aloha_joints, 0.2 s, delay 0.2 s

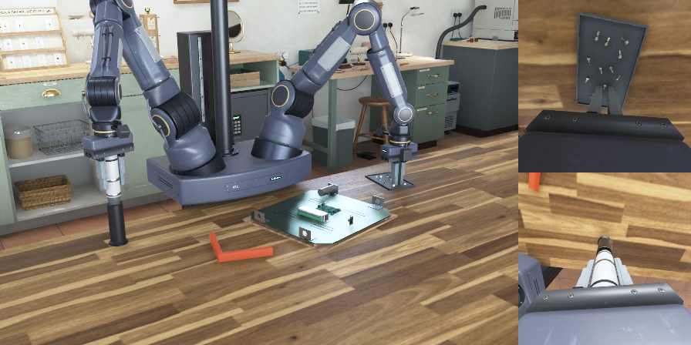R joints -15 -12 -59 123 -32 53 -39, 213 -445 163, 0 0 -100, 22 -98 0, 35. L joints 13 33 -41 117 18 24 -70, 296 447 15, 0 0 -100, 12 99 0, 9. Torso joints 481. Base. Camera 1546 -836 614, -81 50 -31, 53 85 -2
[0.231, 0.569, -0.716, 2.035, 0.319, 0.410, -1.216, 0.08, -0.267, -0.214, -1.022, 2.155, -0.557, 0.917, -0.681, 0.32, 0.481, 0.000, 0.000, 0.000]

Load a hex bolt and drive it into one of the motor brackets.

[0.236, 0.573, -0.711, 2.036, 0.322, 0.404, -1.219, 0.00, -0.268, -0.216, -1.022, 2.154, -0.554, 0.920, -0.683, 0.00, 0.481, 0.000, 0.000, 0.000]
